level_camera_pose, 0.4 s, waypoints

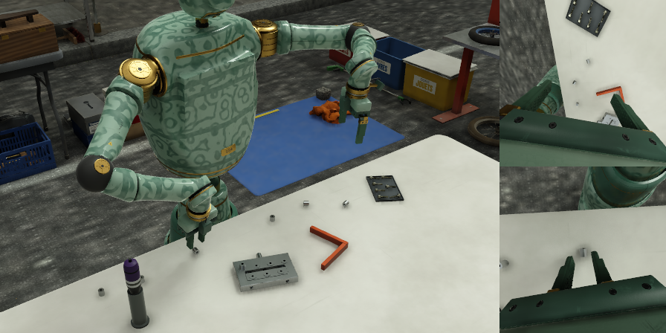R -173 1080 1293, -13 98 18, 72 -3 69, 32. L 298 840 1528, -6 100 6, 29 7 -95, 110. Base. Camera 1132, -1 54 84, 100 1 0
R457770573487598518572497569032 L574710632494600506529507405110 B500500500

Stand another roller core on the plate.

R457778573488598517581500559032
